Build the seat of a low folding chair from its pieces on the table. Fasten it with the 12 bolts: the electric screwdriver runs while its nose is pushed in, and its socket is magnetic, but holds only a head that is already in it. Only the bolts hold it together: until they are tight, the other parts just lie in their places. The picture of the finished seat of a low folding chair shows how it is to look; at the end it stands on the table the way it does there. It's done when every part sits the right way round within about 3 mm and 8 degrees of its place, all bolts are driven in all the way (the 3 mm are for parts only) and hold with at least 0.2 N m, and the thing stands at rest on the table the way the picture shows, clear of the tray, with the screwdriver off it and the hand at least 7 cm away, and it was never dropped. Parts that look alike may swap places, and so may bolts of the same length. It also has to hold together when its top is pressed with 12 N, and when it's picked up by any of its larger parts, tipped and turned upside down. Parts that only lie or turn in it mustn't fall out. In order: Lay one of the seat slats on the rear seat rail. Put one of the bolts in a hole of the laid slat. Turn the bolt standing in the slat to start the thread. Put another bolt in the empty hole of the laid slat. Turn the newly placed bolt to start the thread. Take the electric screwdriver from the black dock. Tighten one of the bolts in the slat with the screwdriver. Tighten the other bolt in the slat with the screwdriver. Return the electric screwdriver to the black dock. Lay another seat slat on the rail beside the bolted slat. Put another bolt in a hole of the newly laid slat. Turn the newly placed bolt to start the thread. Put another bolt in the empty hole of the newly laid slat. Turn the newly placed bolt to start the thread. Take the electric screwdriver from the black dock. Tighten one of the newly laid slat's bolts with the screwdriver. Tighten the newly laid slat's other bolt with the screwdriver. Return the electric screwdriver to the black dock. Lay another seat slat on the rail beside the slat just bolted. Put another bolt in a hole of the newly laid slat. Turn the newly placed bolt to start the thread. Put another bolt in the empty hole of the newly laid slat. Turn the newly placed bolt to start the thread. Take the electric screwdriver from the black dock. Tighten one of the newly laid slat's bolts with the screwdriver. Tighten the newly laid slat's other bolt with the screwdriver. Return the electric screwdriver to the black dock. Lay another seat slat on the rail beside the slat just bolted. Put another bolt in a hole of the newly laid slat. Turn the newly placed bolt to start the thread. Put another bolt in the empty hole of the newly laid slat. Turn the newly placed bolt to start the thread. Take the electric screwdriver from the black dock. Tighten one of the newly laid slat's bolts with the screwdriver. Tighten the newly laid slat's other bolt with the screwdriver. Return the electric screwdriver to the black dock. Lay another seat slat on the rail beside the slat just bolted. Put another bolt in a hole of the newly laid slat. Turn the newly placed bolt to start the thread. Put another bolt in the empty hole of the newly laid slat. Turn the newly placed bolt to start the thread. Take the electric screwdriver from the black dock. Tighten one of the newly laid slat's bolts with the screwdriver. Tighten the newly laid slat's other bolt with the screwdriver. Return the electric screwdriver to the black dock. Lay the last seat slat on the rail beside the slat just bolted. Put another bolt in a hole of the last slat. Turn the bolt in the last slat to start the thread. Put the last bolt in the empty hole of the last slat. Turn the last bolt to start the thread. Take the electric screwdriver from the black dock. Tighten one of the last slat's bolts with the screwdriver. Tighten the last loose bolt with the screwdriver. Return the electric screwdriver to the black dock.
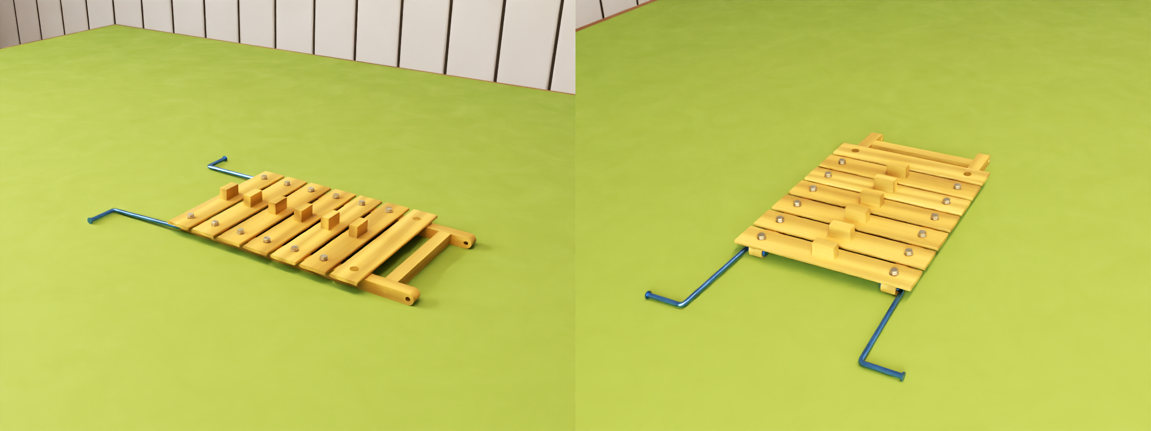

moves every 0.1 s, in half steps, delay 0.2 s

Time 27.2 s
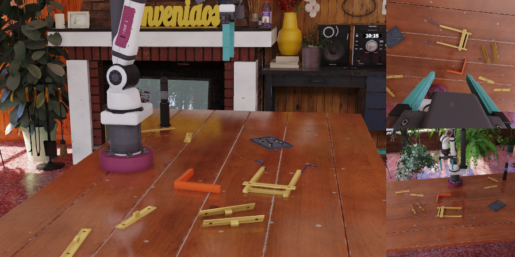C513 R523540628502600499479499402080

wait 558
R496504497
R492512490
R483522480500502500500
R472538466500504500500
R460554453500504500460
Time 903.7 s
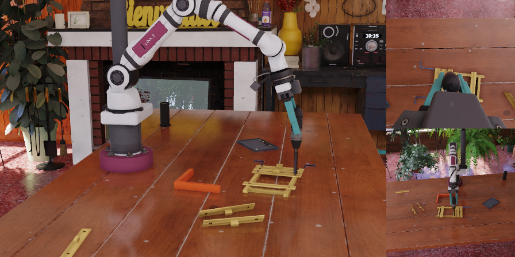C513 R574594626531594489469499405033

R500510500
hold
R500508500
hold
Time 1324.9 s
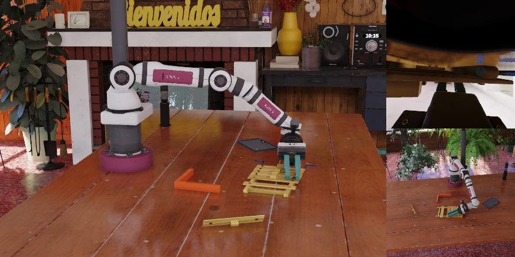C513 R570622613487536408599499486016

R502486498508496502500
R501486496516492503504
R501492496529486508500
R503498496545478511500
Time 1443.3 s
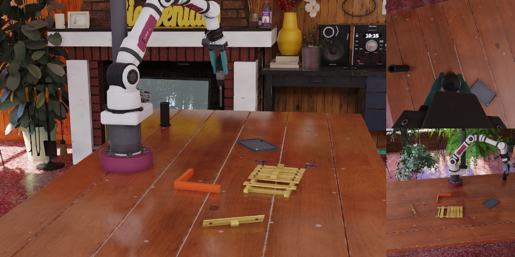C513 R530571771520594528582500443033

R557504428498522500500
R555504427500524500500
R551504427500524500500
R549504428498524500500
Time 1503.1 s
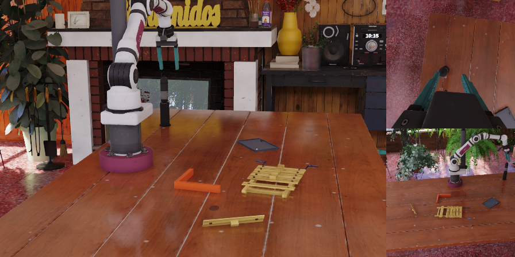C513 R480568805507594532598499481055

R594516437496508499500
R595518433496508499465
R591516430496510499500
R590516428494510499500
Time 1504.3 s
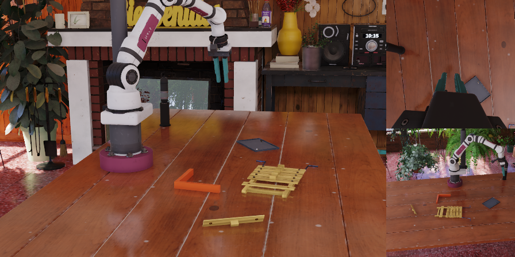C513 R530577761511597524592499461020

R555522405492516498500
R552524404492516498500
R550524402494516501500
R548524399492516500500
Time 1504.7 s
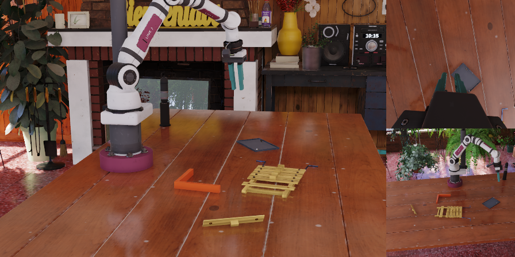C513 R542582742514597518587497451020

R544520399492518500500
R543516398492518498500
R541518396492518498500
R539524394492518500500
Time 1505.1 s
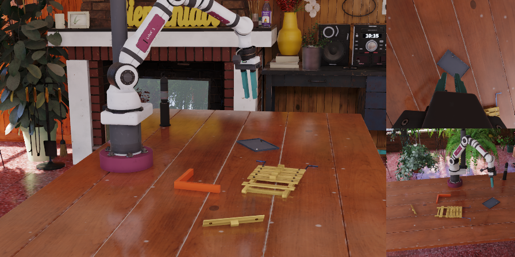C513 R553586718515598512580495440020

R533524392492518500500
R528522391490518500500
R522520390490518500500
R518520389492518498500
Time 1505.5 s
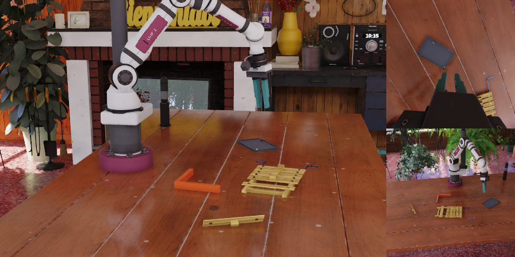C513 R560591695516599505571492430020

R516520387492518498500
R517522385492518500500
R513522384492518500500
R508520385490518500500
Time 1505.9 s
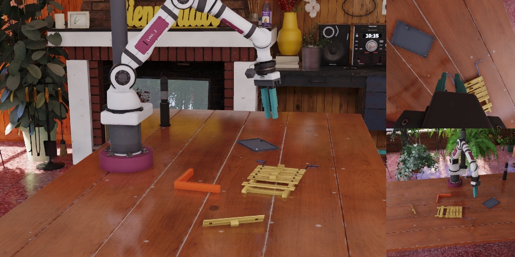C513 R563594674516599500563489423020

R502520384490518500500
R499520384492516500500
R499518384492516500500
R496518385492516500500
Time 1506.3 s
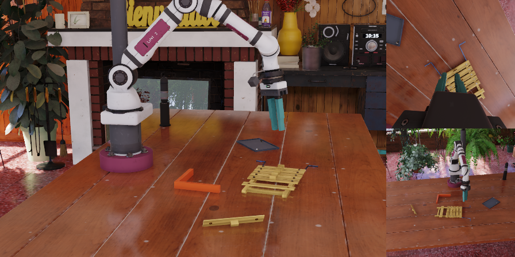C513 R564599647515599492552486416020

R492520388492516498500
R482522393492514498500
R481520392492514500500
R481518390494514501500
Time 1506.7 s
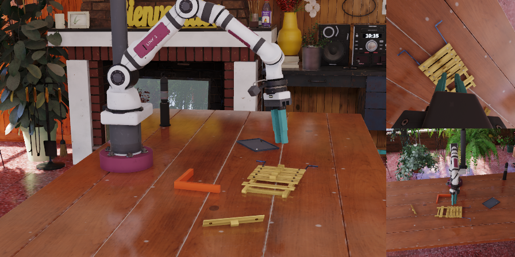C513 R562603626514598487543483411020

R475522389494514501500
R471522390492512500500
R466520393492512500500
R462518393494512501500
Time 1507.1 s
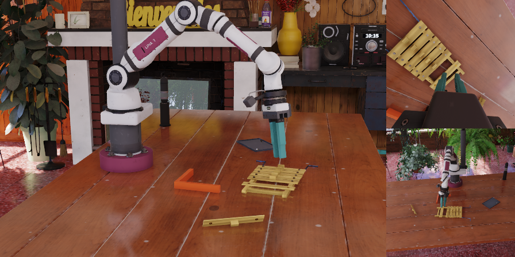C513 R556607600511598482534479408020

R460516394494510499500
R459516396494510499500
R457516400494510501500
R453516405496510501500
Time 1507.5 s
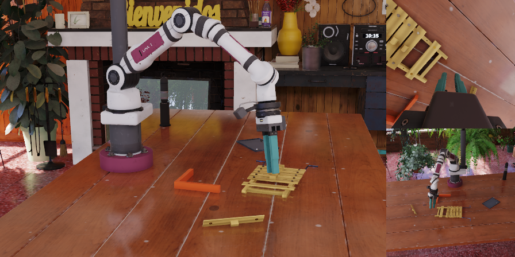C513 R548611578510597479526477406020

R445516406496508501500
R439516406494508501500
R443518417
R452518431496504499500
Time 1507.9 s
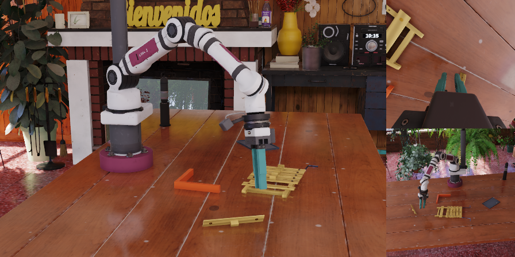C513 R536614558508597476520475405020

R467518449496504499500
R479518463
R488516479
R494514489
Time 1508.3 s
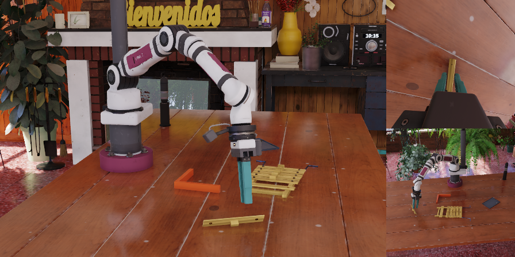C513 R528618546507596474518474405020

R499510496
R502506498
R502504500
hold
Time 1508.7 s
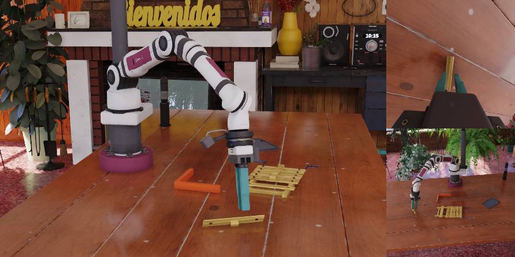C513 R528620545507596474518473405020

hold
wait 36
R500502498
R500506498
R500510498
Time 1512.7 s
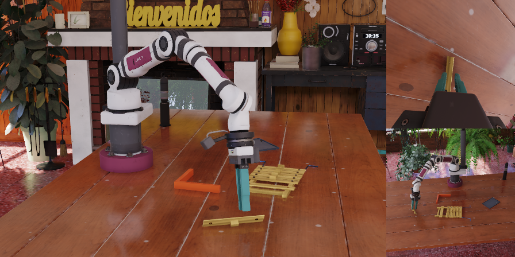C513 R528621545507596474518473405020

R501514496
R503516495
R503516495
R501514496
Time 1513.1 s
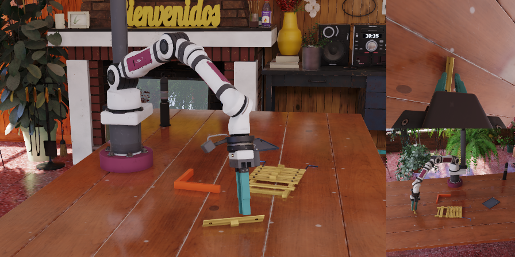C513 R528623544507596474518473405020

R500508498
R500506498
hold
hold
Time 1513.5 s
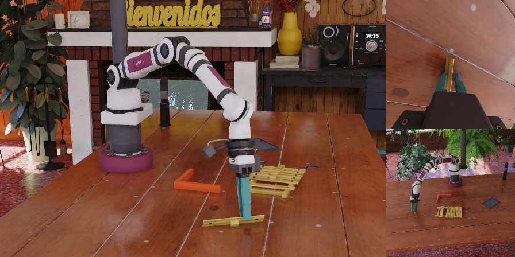C513 R528625544507596474518473405020

R500500500500502500496
hold
hold
R500500500500500500496
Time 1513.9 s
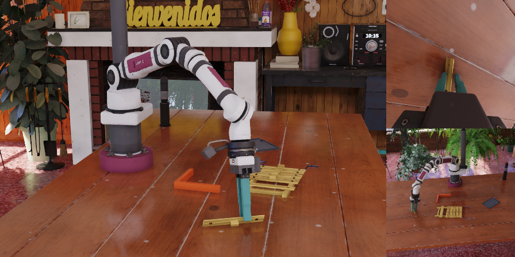C513 R528626543507596474517473405016

hold
R500500500500500500497
hold
R500502500500498500497
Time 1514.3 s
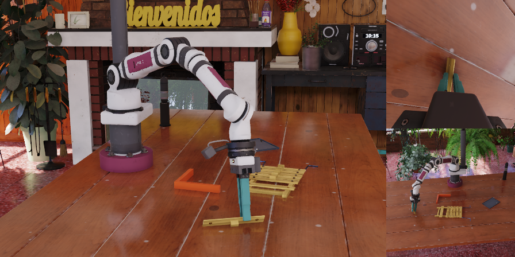C513 R528625544507596474517473405010

hold
R500506498500500500500
hold
R500506498500500500497
